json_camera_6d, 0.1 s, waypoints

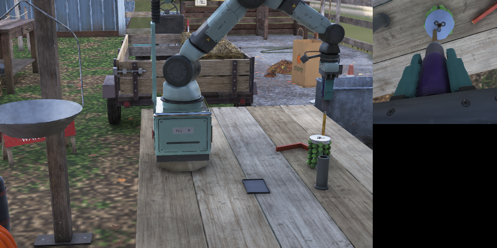R 512 -106 1784, 1 96 28, 5 -28 96, 35. Camera 694, 0 -96 -28
{"arm": {"position": [0.512, -0.106, 1.784], "rotation": [-0.999, -0.006, 0.046, 0.045, -0.285, 0.958], "gripper": 0.035}}

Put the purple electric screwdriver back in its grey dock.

{"arm": {"position": [0.497, -0.099, 1.724], "rotation": [-0.999, -0.013, 0.052, 0.054, -0.286, 0.957], "gripper": 0.025}}
